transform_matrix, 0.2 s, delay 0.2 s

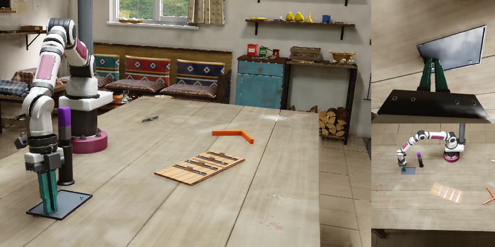R 189 -495 776, 13 -5 -99, 38 93 0, 8. Camera 752 -1339 1242, -26 93 -25, 96 28 4
matrix: -0.917 0.379 0.128 0.189 0.376 0.925 -0.051 -0.495 -0.138 0.001 -0.990 0.776; gripper: 0.008

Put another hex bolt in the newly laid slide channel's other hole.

matrix: -0.898 0.415 0.145 0.189 0.412 0.910 -0.051 -0.496 -0.153 0.014 -0.988 0.781; gripper: 0.000
